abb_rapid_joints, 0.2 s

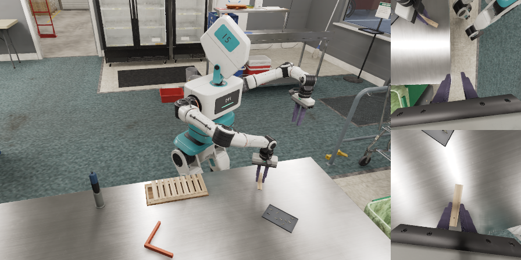R joints 92 10 -113 88 -86 68 132, 443 -12 13, 0 0 -100, -83 -55 0, 23. L joints 120 58 -102 103 -72 100 -68, 430 301 264, -1 0 -100, -92 38 1, 32. Torso joints 316. Base. Camera 941 -1027 1035, -60 59 -55, 69 72 3
T_ROB_R: MoveAbsJ [92.2,10.4,-112.9,87.7,-86.3,67.7,132.5], vmax, fine, tool0;
T_ROB_R: g_MoveTo 23.1;
T_ROB_L: MoveAbsJ [119.6,58.1,-102.0,102.9,-71.6,100.1,-67.6], vmax, fine, tool0;
T_ROB_L: g_MoveTo 31.7;
Set_torso [316.3];
Set_base [0.0,0.0,0.0];

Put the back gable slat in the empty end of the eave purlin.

T_ROB_R: MoveAbsJ [93.3,10.8,-112.1,88.4,-85.5,68.6,132.5], vmax, fine, tool0;
T_ROB_R: g_MoveTo 0.0;
